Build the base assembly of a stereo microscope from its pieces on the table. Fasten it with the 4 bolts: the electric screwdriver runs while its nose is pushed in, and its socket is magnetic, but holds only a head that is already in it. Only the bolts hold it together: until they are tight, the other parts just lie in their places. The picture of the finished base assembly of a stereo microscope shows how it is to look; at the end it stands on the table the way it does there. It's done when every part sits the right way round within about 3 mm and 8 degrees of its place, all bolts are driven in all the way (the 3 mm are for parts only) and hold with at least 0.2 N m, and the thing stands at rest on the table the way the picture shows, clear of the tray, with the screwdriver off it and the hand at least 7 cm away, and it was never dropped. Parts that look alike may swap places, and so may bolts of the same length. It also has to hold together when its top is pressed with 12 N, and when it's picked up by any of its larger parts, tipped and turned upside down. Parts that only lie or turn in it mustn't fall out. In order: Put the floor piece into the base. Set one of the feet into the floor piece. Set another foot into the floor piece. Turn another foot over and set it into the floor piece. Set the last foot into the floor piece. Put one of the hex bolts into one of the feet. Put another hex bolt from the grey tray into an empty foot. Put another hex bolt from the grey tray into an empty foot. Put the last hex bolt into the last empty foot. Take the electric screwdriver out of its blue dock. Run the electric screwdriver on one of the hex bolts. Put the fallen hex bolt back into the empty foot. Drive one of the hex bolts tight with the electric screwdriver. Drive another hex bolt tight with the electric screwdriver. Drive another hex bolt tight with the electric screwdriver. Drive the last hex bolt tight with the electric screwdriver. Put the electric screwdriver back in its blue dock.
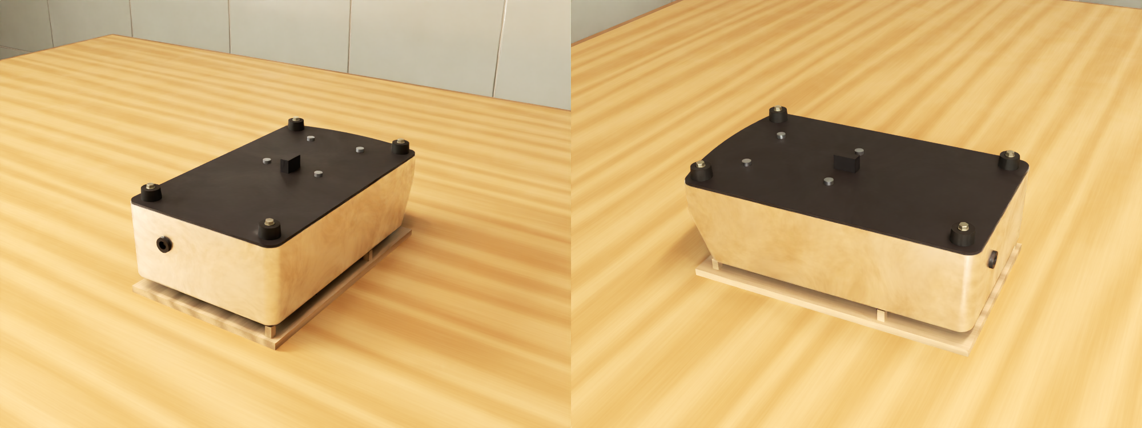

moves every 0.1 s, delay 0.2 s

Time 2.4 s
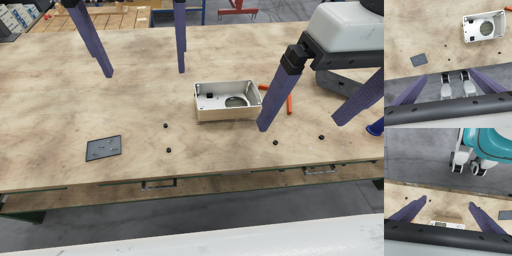C555 R546561297500600500400500491128e610481259 L476554323501600500600499509128e411503288 E495555

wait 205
R502498501 L497500499
R506494502 L488500495
R511491504 L477500491
R513489505 L467500486
R512489505 L461500483
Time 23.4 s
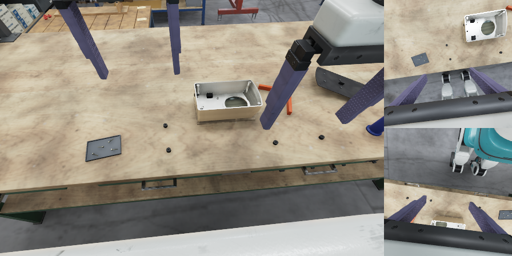C555 R548560297500600500400500491128e610482258 L472554322501600500600499509128e409503287 E495555

R509491504 L458500482
R506494502 L460500482e467505476
R503498501 L465500484
L471500488
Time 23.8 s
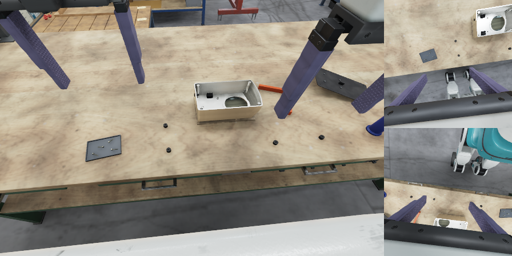C555 R553555299499600500400499491128e614484256 L455554314502600501600498509128e394506279 E495555

L479500492
L486500495
R501500500
L499500499
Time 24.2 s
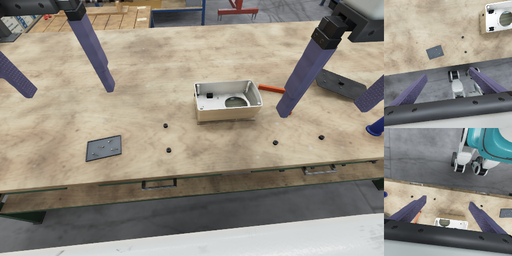C555 R554555299500600500400500491128e614484255 L444555310502600501600498509128e384508271 E495555

hold
hold
hold
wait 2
L501500501 B500500496
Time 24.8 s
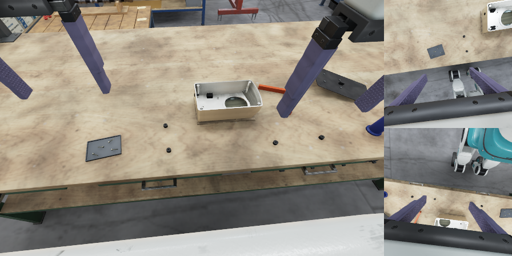C555 R554555299500600500400500491128e614484255 L443555309501600500600499509128e383509270 E495555

R503500498500501500500 L503500502500501500500 B500500489
R507500496500502500500 L507500504500502500500 B500500480
R509500494500503500500 L511500506500503500500 B500500472
R510500493500504500500 L512500507500504500500 B500500464
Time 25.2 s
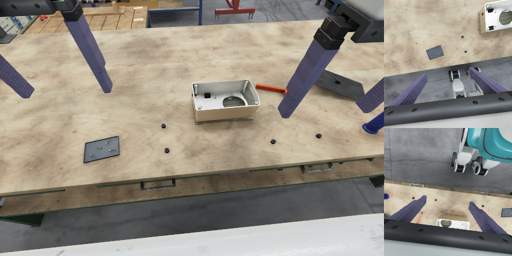C555 R555555298500600500400500493128e615484255 L445555310501600500600498507128e383509270 E495555

R510500493500504500500 L512500507500504500500 B500500456
R510500493500503500500 L512500506500503500500 B500500449
R510500493500503500500 L512500506500503500500 B500500443
R509500493500503500500 L511499505500503500500 B500500438
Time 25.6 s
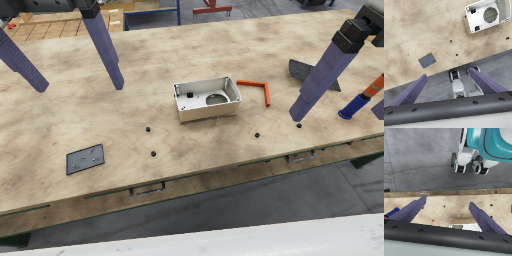C555 R563559296500600500400500499128e622491253 L454558315502600500600498501128e390511275 E495555

R508500494500503500500 L510499504501503500500 B500500432
R507500495500502499500 L509500504501503500500e507495503 B500500427
R506500495500502499500 L508500503500502500500 B500500424
R505500495499502500500 L506500503500502500500 B500500422
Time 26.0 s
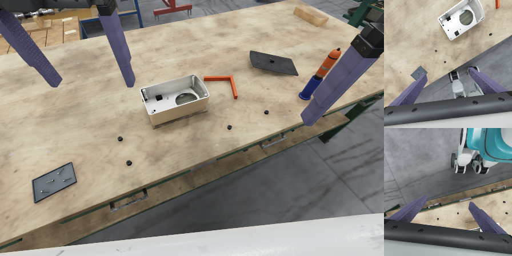C554 R566554291499600500400499502128e624490249 L457553313502600500600498498128e392506273 E495555

R503500497 L505500502 B500500420
R503500498500501500500 L504500502 B500500419
R502500498 B500500419
L501500500 B500500420
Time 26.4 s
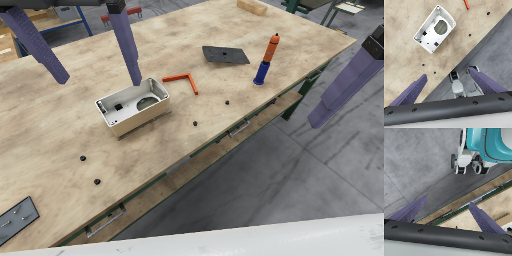C555 R568556290499600500400499507128e626495247 L461555318501600500600499493128e395507279 E495555

B500500422
R499500501 L498500499 B500500425
R497500502500499499500 L496500498 B500500428
R496499503 L495500498500499500500 B500500432
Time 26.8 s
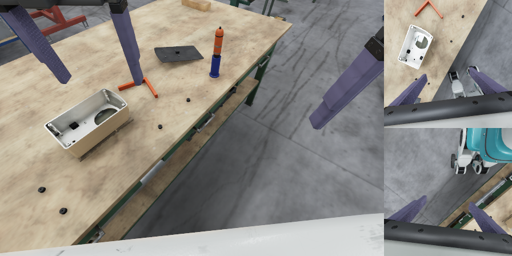C555 R569554289499600500400499507128e627493246 L462553316501600500600499493128e397504277 E495555

R495499504500498500500 L494500497500498500500 B500500438
R494500505500498500500 L492500497500498500500 B500500444
R493500505500498500500 L491500496500497500500 B500500451
R492500506500497500500 L490500495500497500500 B500500458
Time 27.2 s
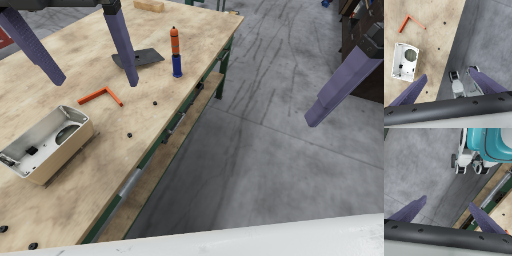C554 R567554291499600500400499504128e626491247 L459553315501600500600499496128e395505277 E495555

R492500506500497500500 L489500495500497500500 B500500465
R491500506500497500500 L489500495500497500500 B500500472
R491500507500497500500 L489500494500497500500 B500500481
R490500507500496500500 L488500493500496500500 B500500490
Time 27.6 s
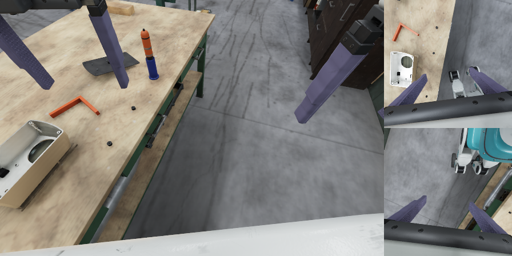C554 R560557294500600500400500499128e620491250 L450556313501600500600499501128e389509275 E495555

R489500507500496500500 L487500493500496500500 B503500497
R490500507500497500500 L488500494500497500500 B513500500
R493500506500498500500 L492501496500498500500 B528500501
R496501505 L496502500 B543500500
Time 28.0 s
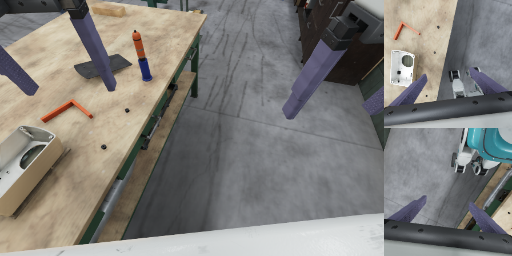C554 R555557298500600500400500493128e615488254 L444556310501600501600499507128e384510271 E495555

R498501504500499500500 B553500500
B556500500
B554500500
R501500499 B547500500
